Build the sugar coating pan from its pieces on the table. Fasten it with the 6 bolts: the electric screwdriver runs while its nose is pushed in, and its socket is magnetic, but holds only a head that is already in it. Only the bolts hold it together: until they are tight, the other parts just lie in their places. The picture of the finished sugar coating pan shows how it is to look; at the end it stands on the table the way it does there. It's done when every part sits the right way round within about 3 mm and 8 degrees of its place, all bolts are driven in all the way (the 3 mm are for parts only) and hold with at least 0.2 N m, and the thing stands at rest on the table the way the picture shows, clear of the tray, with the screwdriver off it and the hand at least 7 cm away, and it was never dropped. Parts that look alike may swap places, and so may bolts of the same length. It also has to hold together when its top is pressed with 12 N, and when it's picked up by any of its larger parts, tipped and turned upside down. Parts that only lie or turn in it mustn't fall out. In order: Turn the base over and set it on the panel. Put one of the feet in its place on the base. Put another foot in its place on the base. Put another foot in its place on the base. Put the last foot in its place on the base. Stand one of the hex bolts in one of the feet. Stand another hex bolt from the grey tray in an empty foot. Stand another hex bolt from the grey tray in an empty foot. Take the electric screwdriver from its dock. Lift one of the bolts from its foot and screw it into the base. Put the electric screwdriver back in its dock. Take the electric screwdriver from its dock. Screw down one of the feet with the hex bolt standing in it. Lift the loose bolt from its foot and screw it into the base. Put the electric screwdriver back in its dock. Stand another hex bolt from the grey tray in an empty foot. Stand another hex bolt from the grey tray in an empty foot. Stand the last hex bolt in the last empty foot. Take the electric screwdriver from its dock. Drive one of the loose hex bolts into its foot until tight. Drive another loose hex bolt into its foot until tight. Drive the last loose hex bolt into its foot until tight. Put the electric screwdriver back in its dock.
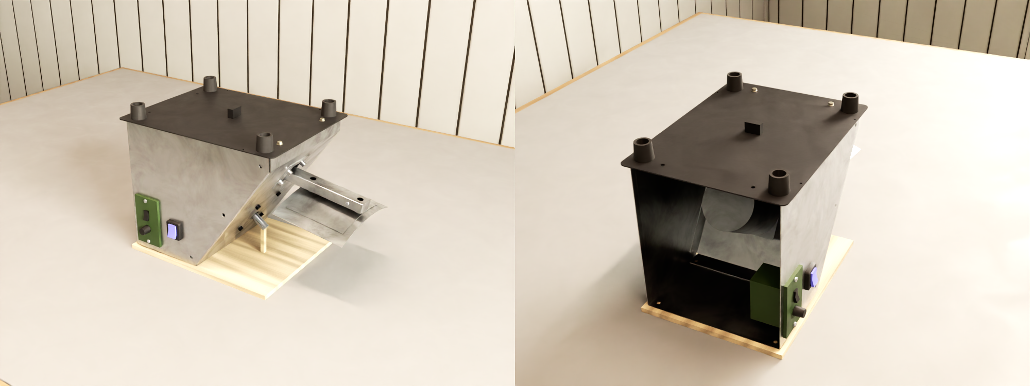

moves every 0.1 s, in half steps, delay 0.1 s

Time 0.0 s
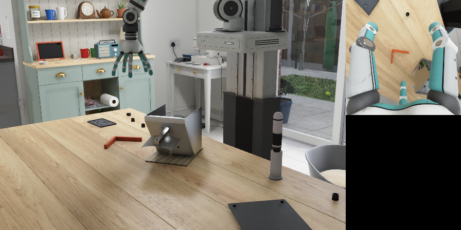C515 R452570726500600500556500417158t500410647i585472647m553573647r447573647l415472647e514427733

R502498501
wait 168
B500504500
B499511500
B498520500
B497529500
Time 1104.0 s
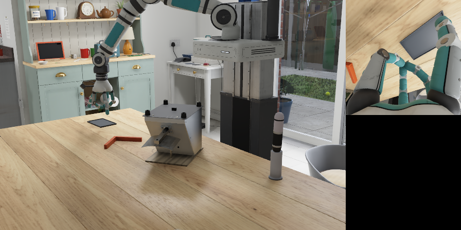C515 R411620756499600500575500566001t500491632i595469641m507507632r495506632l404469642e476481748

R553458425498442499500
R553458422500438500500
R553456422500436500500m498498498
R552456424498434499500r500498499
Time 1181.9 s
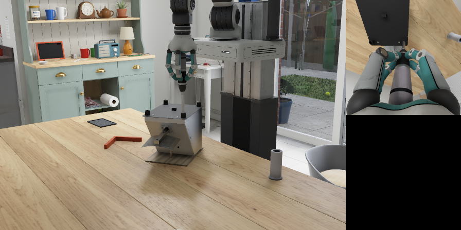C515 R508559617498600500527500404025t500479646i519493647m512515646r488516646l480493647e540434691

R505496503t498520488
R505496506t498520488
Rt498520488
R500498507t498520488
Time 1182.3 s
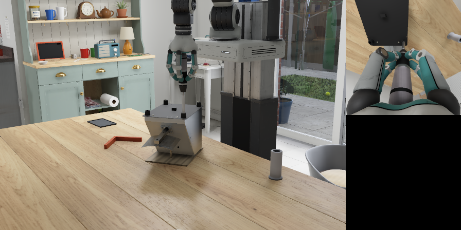C515 R508560617498600500527501404025t500479646i519493647m512515646r488516646l480493647e541434691

R497500508t498520488
R495502507t498520488r514477484
Rt498520488
R499500502t498520488
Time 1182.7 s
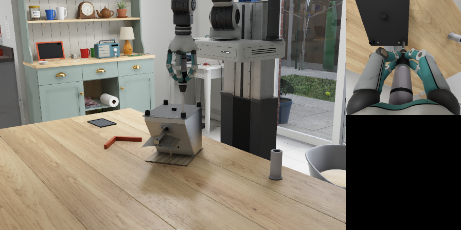C515 R508560617498600500527500404025t500479646i519493647m512516646r488516646l480493647e540434692

R500496500t498520488
R503496499t498520488
Rt498520488
R503498502t498520488
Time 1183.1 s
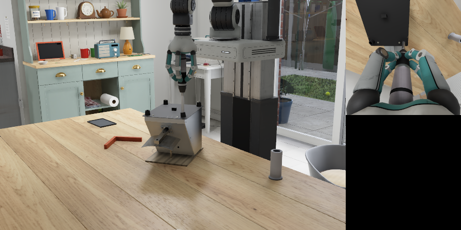C515 R508560617498600500527501404024t500478646i519493647m512515646r488516646l480493647e540434691

Rt498520488
Rt498520488
Rt498520488
Rt498520488
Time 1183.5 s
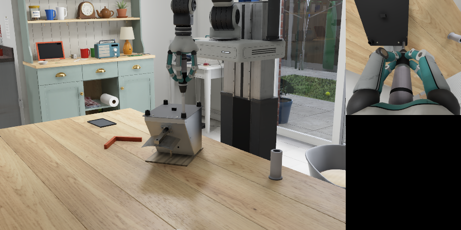C515 R508560617498600500527500404025t500479646i519493647m512516646r488516647l480493647e541434691

Rt498520488
Rt498520488
Rt498520488
Rt498520488
Rt498520488
Rt498520488
Rt498520488m487482486
Rt498520488
Rt498520488
R501498503t498520488
Rt498520488
Rt498520488
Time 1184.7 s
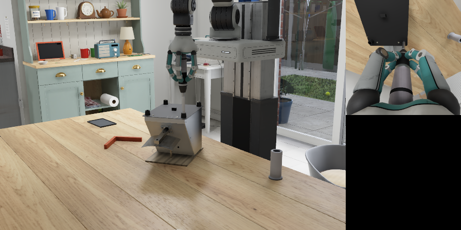C515 R508560617498600500527500404025t500479646i519493647m512516646r488516647l480493647e540434691

R499498504t498520488
Rt498520488r515478483
Rt498520488
Rt498521488
Rt498521487
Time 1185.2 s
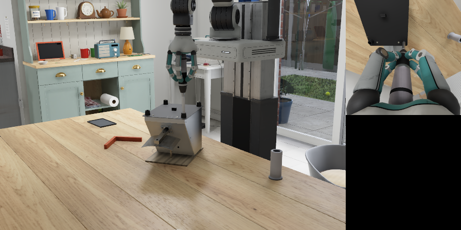C515 R508560617498600500527500404025t500479646i519494647m512516646r488516646l480493647e540434691

Rt498520488
Rt498520488
Rt498520488
Rt498521487
Rt498521487
Rt498520488
Rt498520488r515477483
Rt498520488
Rt498520488
Rt498520488
Rt498520488
Rt498520488
Rt498520488
Rt498520488
Rt498520488
Rt498520488
Rt498520488
Rt498520488
Rt498520488i474506484
Rt498520488
Rt498520488
Rt498520488
Rt498520488
Rt498520488
Rt498520488
Rt498520488
Rt498520488l530506480
Rt497520488
Rt497520488
Rt497520488
Rt497520488
Rt497520488
Rt497520488
Rt497520488
Rt497520488
Rt497520488
Rt497520488
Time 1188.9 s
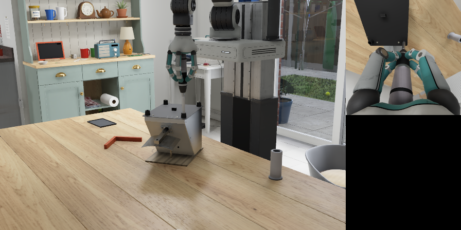C515 R508560617498600500527500404025t500479646i519494647m512516646r488516646l480493647e540434691

Rt497520488
Rt497520488
Rt497520488
Rt497520488
Rt497520488
Rt497520488
Rt497520488
Rt497520488
Rt497520488
Rt497520488
Rt497520488
Rt497520488
Rt497520488
Rt497520488
Rt497520488
Rt497520488
Rt497520488
Rt497520488
Rt497520488
Rt497520488
Rt497520488
Rt497520488r514477483
Rt497520488
Rt497520488
Rt497520488
Rt497520488
Rt497520488
Rt497520488
Rt497520488
Rt497520488
Rt497520488l530507480
Rt497520488
Rt497520488
Rt497520488
Rt497520488
Rt497520488
Rt497520488
Rt497520488
Rt497520488
R501494503t497520488
R501492503t497520488
R502492501t497520488
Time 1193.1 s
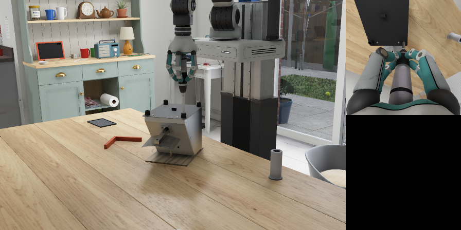C515 R508560617498600500527500404025t500479646i519494647m512516646r488516646l480493647e540434691

R501494498t497520489m487482487
Rt497520489l530506480
Rt497520489
Rt497520488
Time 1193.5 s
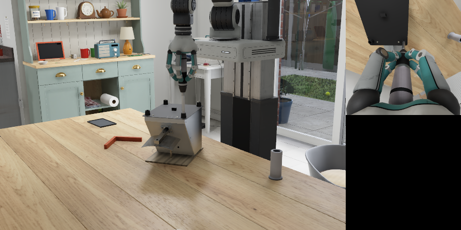C515 R508560616498600500527501404025t500479646i519493647m512516646r488516646l480493647e541434691

Rt497520488r515477483
Rt497520488
Rt497520488
Rt497520488
Rt497520488
Rt497520488
Rt497520488
Rt497520488
R501498503t497520488
Rt497520488
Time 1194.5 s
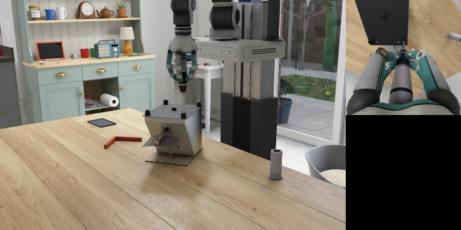C515 R508560616498600500527501404025t500479646i519493647m512516646r488516646l480493647e541434691

Rt497520488
Rt497520488
R502498504t497520488
Rt497520488
Rt497520488
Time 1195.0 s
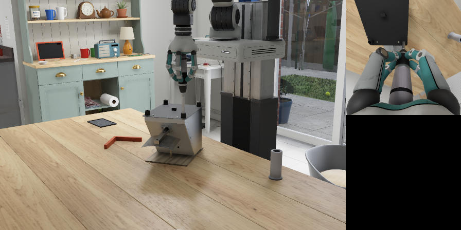C515 R508560616498600500527501404025t500479646i519493647m512516646r488516646l480493647e541434691

Rt497520488
Rt497520488i473505483
Rt497520488
Rt497520488
Rt497520488
Rt497520489
Rt497520489
Rt497520488
Rt497520488
Rt497520488
R504498505t497520488
Rt497520488
R503496507t497520488
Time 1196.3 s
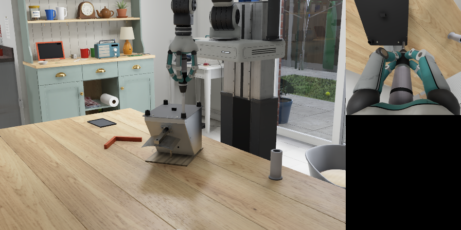C515 R508560616498600500527501404025t500479646i519493647m512516646r488516646l480493647e541434691

R498496506t497520488
Rt497520488
R499498502t497520488
R500496500t497520488
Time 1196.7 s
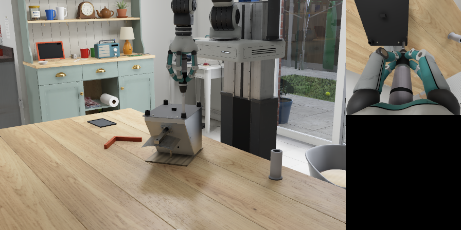C515 R508560617498600500527500404025t500479646i519493647m512516646r488516646l480493647e541434691

R500496500t497520488
R502496501t497520488
R503498502t497520489i474506484
R503498502t497520489
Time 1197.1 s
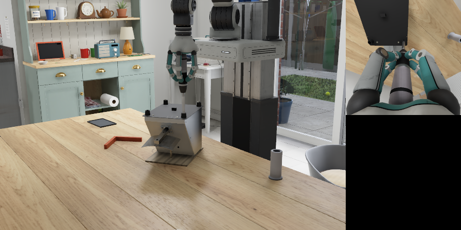C515 R508560616498600500527501404025t500478646i519493647m512516646r488516646l480493647e541434691

R505496503t497520489
R504496505t497520488
R502496508t497520488
R499498509t497521488
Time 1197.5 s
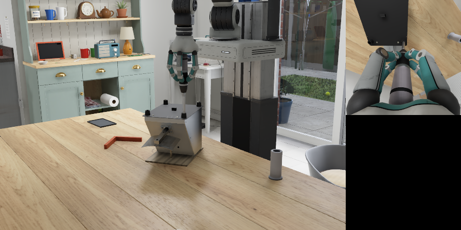C515 R509560616498600500527501404025t500478646i519493647m512516646r488516646l480493647e541434691

R497496508t497521488
R495496504t497520488
R496496499t497520488
R497496498t497520488
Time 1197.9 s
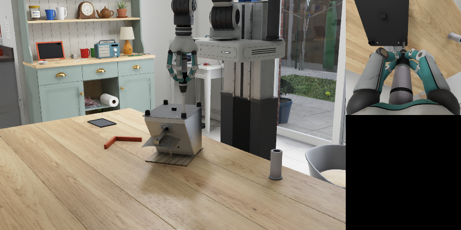C515 R508560617498600500527500404025t500479646i519493647m512516646r488516647l480493647e541434692

R501498498t497520488
R504498498t497520488r514477483l531506479
R506496499t497520488l530506480
R506496502t497520488
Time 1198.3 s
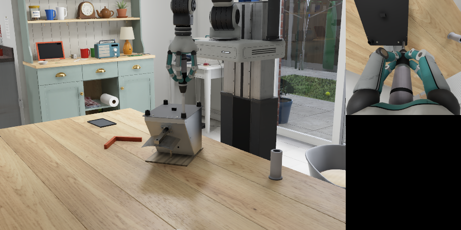C515 R508560616498600500527501404025t500478646i519493647m512515646r488516646l480493647e540435691

R505498506t497520488
R503498509t497520488
Rt497520488
R499496504498500499500t497520488
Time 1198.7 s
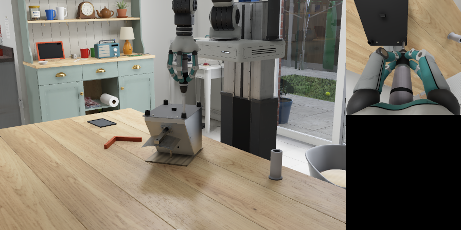C515 R509560616498600500527501404025t500479646i519493647m512516646r488516646l480493647e541434691

R498496503t497520488
Rt497520488
R499496502t497520488
Rt497520488
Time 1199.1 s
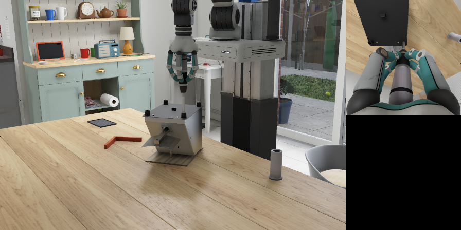C515 R508560617498600500527500404025t500479646i519493647m512516646r488516646l480493647e541434691

Rt497520488
Rt497520488
Rt497520488
Rt497520488
Rt497520488
Rt497520488
R501498503t497520488
R501500503t497520488
Rt497520488
R502502504t497520488
Rt497520488
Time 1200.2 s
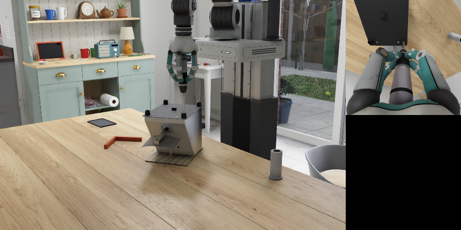C515 R508560617498600500527500404025t500479646i519493647m512516646r488516646l480493647e541434691

R501500503t497520488
Rt497520488
Rt497520488
Rt497520488
Rt497520488
Rt497520488
Rt497520488
Rt497520488
R502498504t497520488
Rt497520488
R501496503t497520488r515477483
R501494503t497520488
Rt497520488
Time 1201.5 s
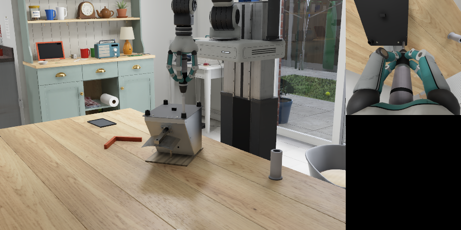C515 R508560617498600500527500404025t500479646i519493647m512516646r488516646l480493647e541434691

Rt497520488
Rt497520488
Rt497520488
Rt497520488
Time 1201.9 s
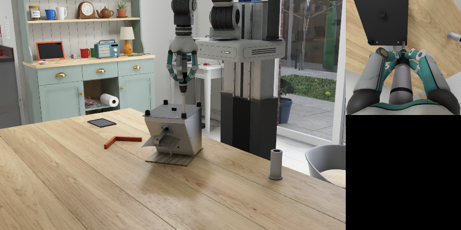C515 R508560616498600500527500404025t500479646i519493647m512516646r488516646l480493647e541434691

Rt497520488
Rt497520488
Rt497520488
Rt497520488
Rt497520488
Rt497520488
R499498504t497520488
Rt497520488
R499498502t497520488
R500498500t497520488
R502498501t497520488
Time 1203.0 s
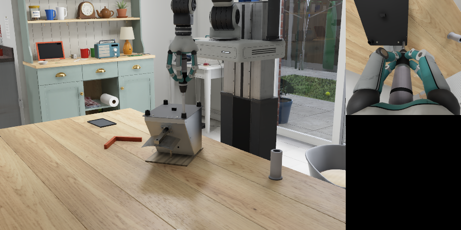C515 R508560616498600500527500404025t500479646i519493647m512516646r488516646l480493647e541434691

R503498502t497520488
R505496503t497520488
R504496505t497520488
R502494508t497520488
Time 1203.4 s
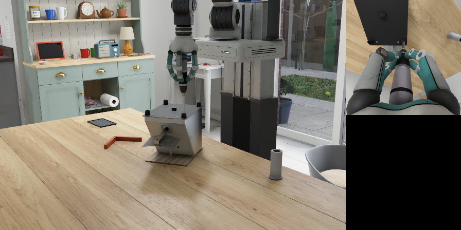C515 R509560616498600500527500404025t500479646i519493647m512516646r488516646l480493647e541434691

Rt497520488i474506483
R497494505t497520488
Rt497520488
R496496502t497520488
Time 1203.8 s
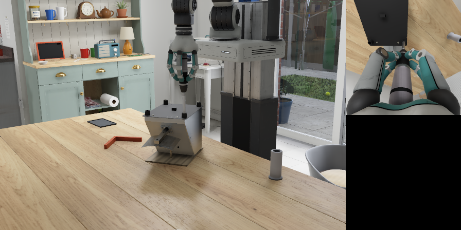C515 R508560617498600500527500404025t500479646i519493647m512516646r488516646l480493647e541434692

R497496501t497520488
R499496497t497520488
R502496497t497520488
R506496499t497520488
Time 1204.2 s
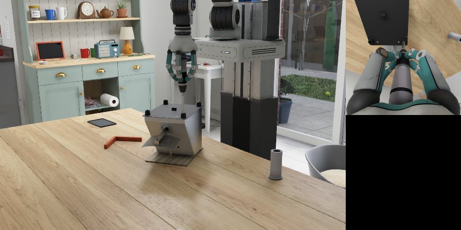C515 R508560616498600500527500404025t500479646i519493647m512516646r488516646l480493647e540434691

R507496505t497520488
R507498507t497520488
R504498508t497520488
R502498508t497520488
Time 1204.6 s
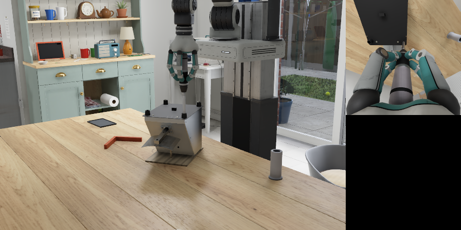C515 R509560616498600500527500404025t500479646i519493647m512516646r488516646l480493647e541434691

R499496509t497520488
R494496508t497520488
R494496505t497520488
R494494501t497520488
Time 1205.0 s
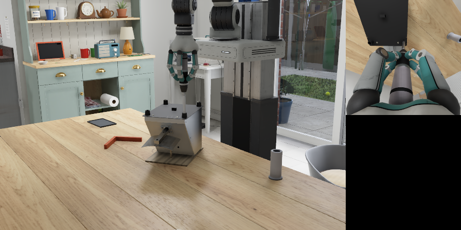C515 R509560617498600499527500404025t500479646i519493647m512516646r488516646l480493647e541434692

R498496499t497520488
R503496499t497520488
R504496501t497520488
R503496502t497520488
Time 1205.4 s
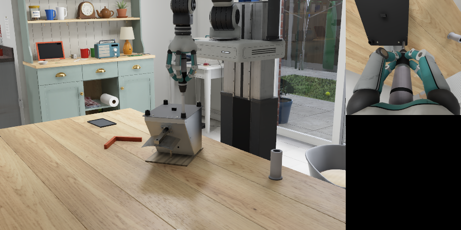C515 R508560617498600500527500404025t500479646i519493647m512516646r488516646l480493647e541434691

Rt497520488
Rt497520488
Rt497520488
Rt497520488
Rt497520488
Rt497520488
Rt497520488
Rt497520488
R501498503t497520488
Rt497520488
R501498503t497520488
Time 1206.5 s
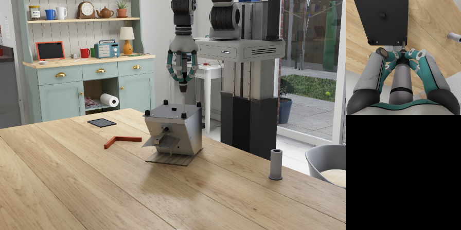C515 R508560617498600500527500404025t500479646i519493647m512516646r488516646l480493647e541434691

R501500503t497520488
Rt497520488
Rt497520488
Rt497520488
Rt497520488
Rt497520488
Rt497520488
Rt497520488
Rt497520488
Rt497520488
Rt497520488
Rt497520488
R502496504t497520488
Rt497520488
R501494503t497520488
R501492503t497520488
Rt497520488
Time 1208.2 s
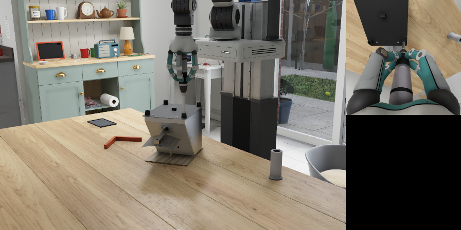C515 R508560617498600500527500404025t500479646i519493647m512516646r488516646l480493647e541434691

Rt497520488
Rt497520488
Rt497520488
Rt497520488
Rt497520488
Rt497520488
Rt497520488
Rt497520488
Rt497520488
Rt497520488
Rt497520488
R499496502t497520488
R500496500t497520488
Rt497520488
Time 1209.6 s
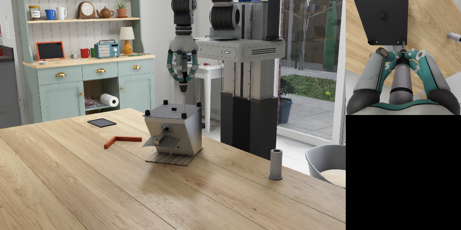C515 R508560616498600500527500404025t500479646i519493647m512516646r488516646l480493647e541434691

Rt497520488
Rt497520488
Rt497520488
Rt497520488
Rt497520488
Rt497520488
Rt497520488
Rt497520488
R499498504t497520488
Rt497520488
R499500504t497520488
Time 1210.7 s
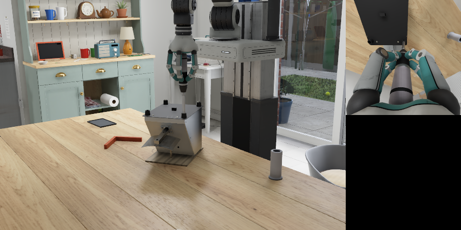C515 R508560616498600500527500404025t500479646i519493647m512516646r488516646l480493647e541434691

Rt497520488
R501498503t497520488
R501500503t497520488
Rt497520488
Rt497520488
Rt497520488
R501498503t497520488
Rt497520488
Rt497520488i474506484
Rt497520488
Rt497520488
Rt497520488
Rt497520488
Rt497520488
R501498506t497520488
R500496507t497520488
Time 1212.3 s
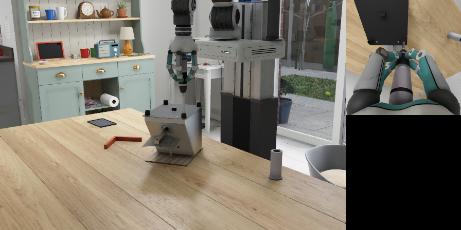C515 R508560616498600500527500404025t500479646i519493647m512516646r488516646l480493647e541434691

R500496507t497520488
R498498506t497520488
Rt497520488
R499498502t497520488
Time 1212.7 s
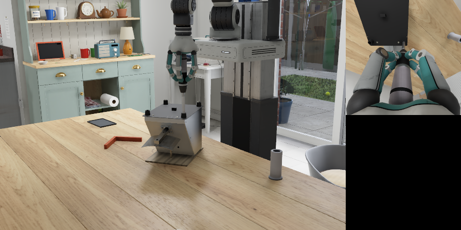C515 R508560617498600499527500404025t500479646i519493647m512516646r488516646l480493647e541434691

R500498500t497520488
R503500499t497520488
Rt497520488
R503500502t497520488
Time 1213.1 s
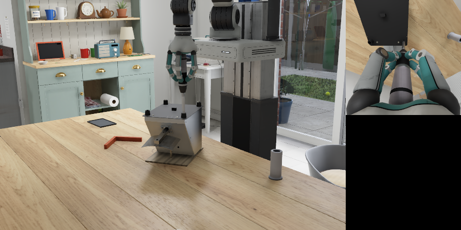C515 R508560616498600500527500404025t500479646i519493647m512516646r488516646l480493647e540434691

R505498503t497520488
R504498505t497520488
R501498506t497520488
R500498507t497520488
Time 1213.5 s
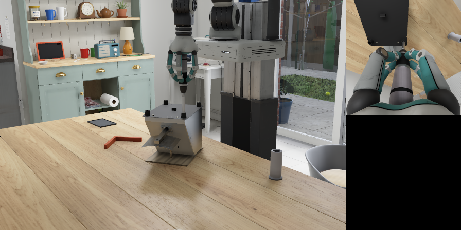C515 R508560617498600500527501404025t500479646i519493647m512516646r488516646l480493647e541434691

R498498506t497520488
R497498505t497520488
R496498502t497520488
R496498499t497520488
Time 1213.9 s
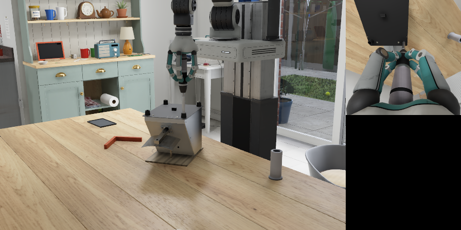C515 R508560617498600499527500404025t500479646i519493647m512516646r488516646l480493647e541434691

R499498497t497520488
R502498497t497520488l531506480
R506496499t497520488l530506480
R508496503t497520488r514477483
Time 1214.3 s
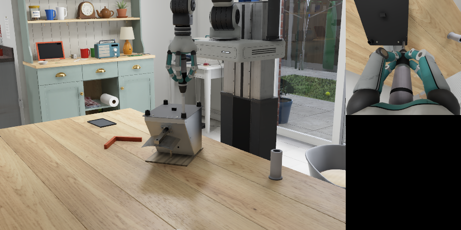C515 R508560616499600500527500404025t500479646i519493647m512515646r488516646l480493647e540435691

R505496506t497520488m487483487
R504496508t497520488
R502496508t497520488
R499498509t497520488
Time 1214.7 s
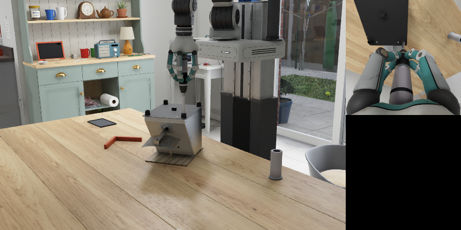C515 R509560616498600500527500404025t500479646i519493647m511516646r488516646l480493647e541434691

Rt497520488
R499498502t497520488
R498498499t497520488
Rt497520488
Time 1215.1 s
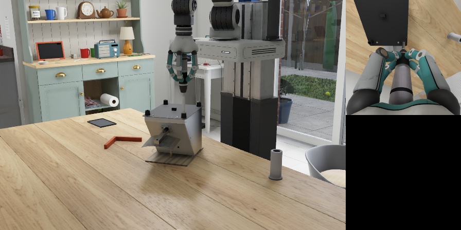C515 R508560617498600499527500404025t500479646i519493647m511516646r488516646l480493647e541434691

Rt497520488
Rt497520488
Rt497520488
Rt497520488
Rt497520488
Rt497520488r515477483
Rt497520488
Rt497520488
Rt497520488
Rt497520488
Rt497520488
Rt497520488
Rt497520488
Rt497520488
Rt497520488
Rt497520488
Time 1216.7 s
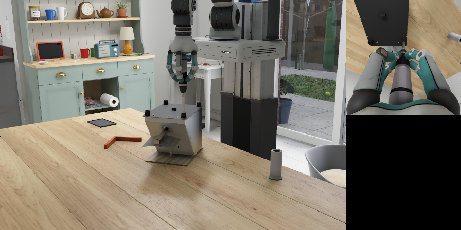C515 R508560616498600500527500404025t500479646i519493647m512516646r488516646l480493647e541434691

Rt497520488
Rt497520488
Rt497520488
Rt497520488
Rt497520488
Rt497520488m488482487
Rt497520488
Rt497520488
Rt497520488m487482487
Rt497520488
Rt497520488
Rt497520488
Rt497520488
Rt497520488
Rt497520488
Rt497520488
Rt497520488
Rt497520488
Rt497520488
Rt497520488
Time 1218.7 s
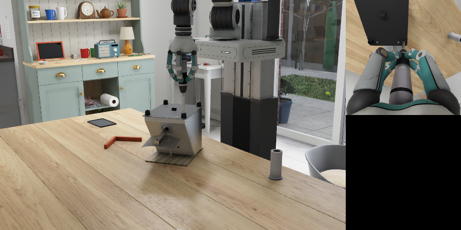C515 R508560616498600500527500404025t500479646i519493647m512516646r488516646l480493647e541434691

Rt497520488
Rt497520488
Rt497520488
Rt497520488
Rt497520488
Rt497520488
Rt497520488
Rt497520488
Rt497520488
Rt497520488
Rt497520488
Rt497520488
Rt497520488
Rt497520488
Rt497520488
Rt497520488
Rt497520488
Rt497520488
Rt497520488
Rt497520488
Rt497520488
Rt497520488
Rt497520488
Rt497520488
Rt497520488
Rt497520488
Rt497520488
Rt497520488
Rt497520488
Rt497520488
Rt497520488
Rt497520488
Rt497520488
Rt497520488
Rt497520488
Rt497520488
Rt497520488
Rt497520488m487483487
Rt497520488
Rt497520488
Rt497520488
Rt497520488
Rt497520488
R501500503t497520488
R501502503t497520488
R501504503t497520488
R501506503t497520488
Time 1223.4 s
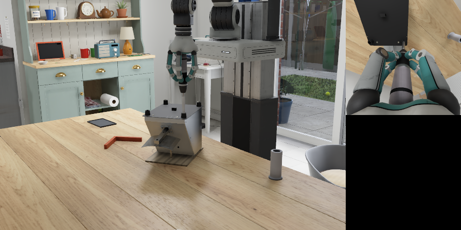C515 R508560616498600500527500404025t500479646i519493647m512516646r488516646l480493647e540434691

Rt497520488
Rt497520488
R502504504t497520488
Rt497520488
